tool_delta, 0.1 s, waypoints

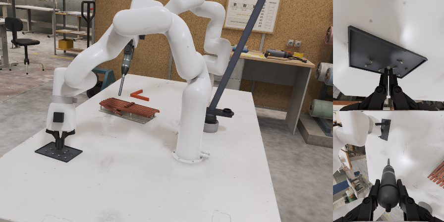R -145 238 1358, -7 76 -64, 8 65 76, 35. L -349 548 1030, 2 95 -32, 100 0 7, 2. Camera 593, 4 35 94, 99 -10 0

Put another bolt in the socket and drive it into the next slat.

R500500499500500500485 L497501489500500499498
